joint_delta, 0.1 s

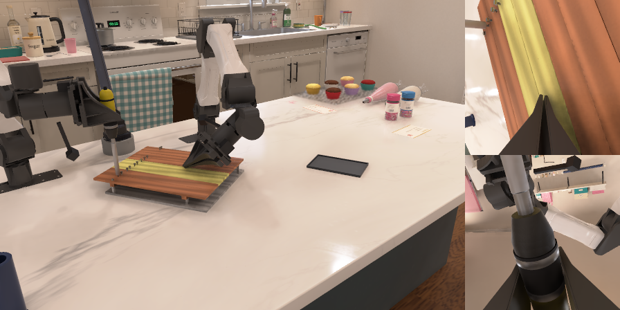R joints 14 -39 160 -34 35 2, 283 -98 954, 35 94 2, -94 35 0, 32. L joints 20 30 97 46 39 9, 353 45 814, -20 -76 -62, 16 60 -78, 2. Camera 1176 -420 1209, -75 55 -37, 60 80 -3

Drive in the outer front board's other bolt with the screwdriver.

R500500500500501501490
